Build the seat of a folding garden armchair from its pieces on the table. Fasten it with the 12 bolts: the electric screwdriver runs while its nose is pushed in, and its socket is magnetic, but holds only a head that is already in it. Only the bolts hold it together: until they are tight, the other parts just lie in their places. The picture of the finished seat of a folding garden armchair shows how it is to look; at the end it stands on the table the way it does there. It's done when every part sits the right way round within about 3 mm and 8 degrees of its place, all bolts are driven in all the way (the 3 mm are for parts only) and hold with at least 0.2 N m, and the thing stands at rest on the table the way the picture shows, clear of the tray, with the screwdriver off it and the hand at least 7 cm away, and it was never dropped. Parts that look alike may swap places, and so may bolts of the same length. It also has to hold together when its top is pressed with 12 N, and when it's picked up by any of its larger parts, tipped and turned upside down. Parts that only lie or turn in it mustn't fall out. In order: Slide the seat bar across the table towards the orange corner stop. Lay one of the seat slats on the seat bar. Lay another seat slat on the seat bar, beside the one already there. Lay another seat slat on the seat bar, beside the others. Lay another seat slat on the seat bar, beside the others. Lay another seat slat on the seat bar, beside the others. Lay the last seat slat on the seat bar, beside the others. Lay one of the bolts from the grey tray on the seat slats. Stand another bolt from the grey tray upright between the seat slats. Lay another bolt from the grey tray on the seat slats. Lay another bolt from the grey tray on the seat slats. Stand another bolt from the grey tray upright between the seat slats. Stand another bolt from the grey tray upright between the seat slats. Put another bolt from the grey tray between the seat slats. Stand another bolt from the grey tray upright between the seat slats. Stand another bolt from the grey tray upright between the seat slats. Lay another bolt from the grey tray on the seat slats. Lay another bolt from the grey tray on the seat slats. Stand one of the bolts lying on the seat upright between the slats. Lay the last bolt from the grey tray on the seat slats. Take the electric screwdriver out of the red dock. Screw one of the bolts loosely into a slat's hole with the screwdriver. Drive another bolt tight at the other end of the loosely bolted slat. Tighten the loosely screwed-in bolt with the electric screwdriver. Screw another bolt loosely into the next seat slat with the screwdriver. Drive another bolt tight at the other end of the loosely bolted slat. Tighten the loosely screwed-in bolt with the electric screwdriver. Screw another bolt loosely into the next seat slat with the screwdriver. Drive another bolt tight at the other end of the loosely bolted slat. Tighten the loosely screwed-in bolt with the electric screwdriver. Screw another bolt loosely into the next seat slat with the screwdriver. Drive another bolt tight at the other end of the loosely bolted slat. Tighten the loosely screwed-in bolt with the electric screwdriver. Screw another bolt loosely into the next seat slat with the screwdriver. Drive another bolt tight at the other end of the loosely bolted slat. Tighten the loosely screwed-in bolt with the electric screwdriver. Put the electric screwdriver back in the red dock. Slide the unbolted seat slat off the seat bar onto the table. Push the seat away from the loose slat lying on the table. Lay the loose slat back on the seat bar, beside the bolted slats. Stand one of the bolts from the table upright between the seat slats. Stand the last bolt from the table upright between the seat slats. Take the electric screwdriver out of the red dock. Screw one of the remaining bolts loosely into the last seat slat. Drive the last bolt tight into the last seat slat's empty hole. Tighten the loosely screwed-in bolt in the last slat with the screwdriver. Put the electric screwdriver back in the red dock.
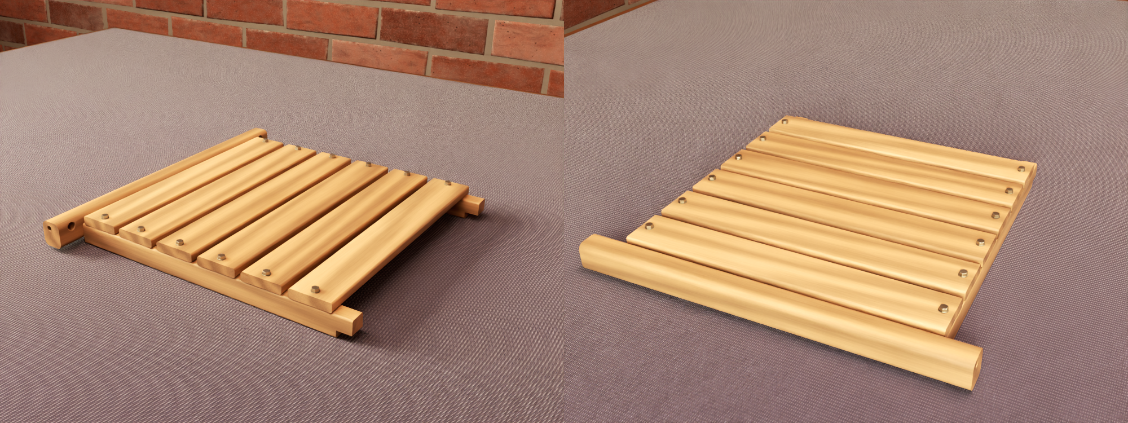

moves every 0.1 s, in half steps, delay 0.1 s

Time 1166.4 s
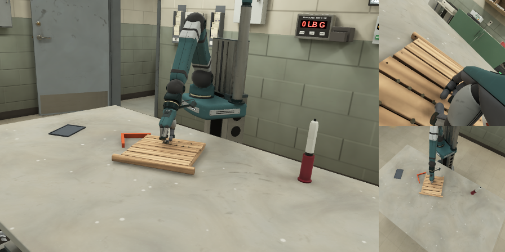C517 R492616568508600497460500409003t518534606i518560608m507543574e513498654

R488422504504496504500
R482412508506494506500
R480410510506494506500
R480416508506494504500
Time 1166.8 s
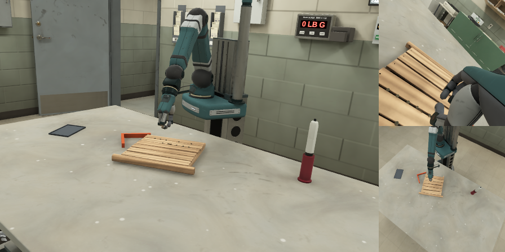C517 R488597570504600500463502407003t518534606i518560608m507543574e516491665

R482424506506496504500
R486442506504496504500
R492460506
R496480504
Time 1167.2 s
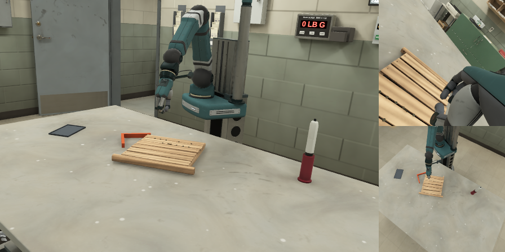C517 R485585572502600503465503406003t518534606i518560608m507543574e517489671

hold
hold
hold
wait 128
R502512498500498500500
